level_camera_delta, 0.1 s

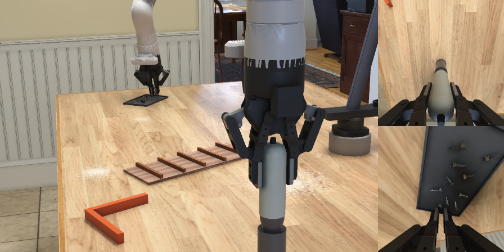R -137 417 2007, 6 94 33, -98 0 19, 8. L 103 256 707, 0 100 0, 97 0 23, 36. Camera 450, -1 27 96, 100 3 0

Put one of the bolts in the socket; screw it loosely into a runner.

R500503500500500500501 L500500500500500500490
